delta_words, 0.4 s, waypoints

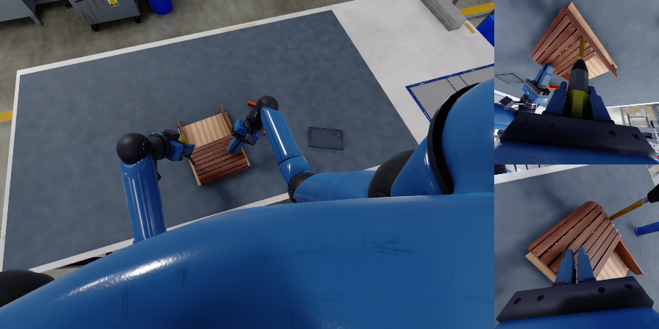R -60 800 382, -57 74 -35, -82 -55 18, 10. L -203 663 333, 26 84 47, -88 0 48, 38. Base. Camera 880, 0 93 37, 100 0 0

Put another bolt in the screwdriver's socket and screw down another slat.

R down 2 tipaway 0 open 1 L down 3 tipaway 0 close 10 B500500500
